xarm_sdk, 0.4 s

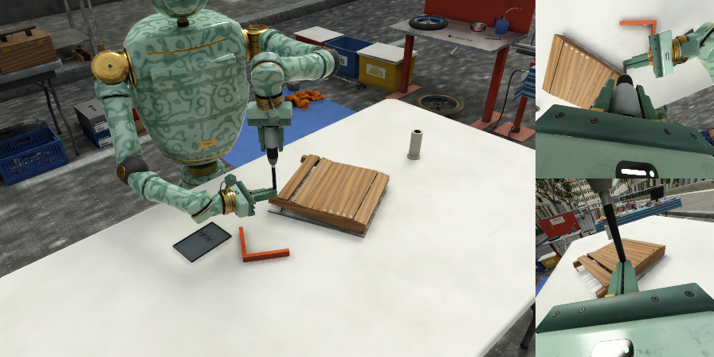R 520 82 140, 0 99 -12, 100 0 0, 2. L 521 90 292, 0 0 -100, -50 -87 0, 36. Base. Camera 1468 -292 893, -77 30 -57, 40 92 -6
right.set_servo_cartesian([520.1, 81.7, 139.7, -178.7, -83.1, 88.9])
right.set_gripper_position(14)
left.set_servo_cartesian([521.3, 90.4, 291.6, -179.9, 0.1, -29.9])
left.set_gripper_position(280)
base.move(0.0, 0.0, 0.0)

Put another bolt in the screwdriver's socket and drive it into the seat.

right.set_servo_cartesian([519.9, 82.0, 141.7, -179.1, -83.5, 89.3])
right.set_gripper_position(0)
left.set_servo_cartesian([521.5, 89.4, 297.2, -180.1, 0.1, -30.0])
left.set_gripper_position(203)
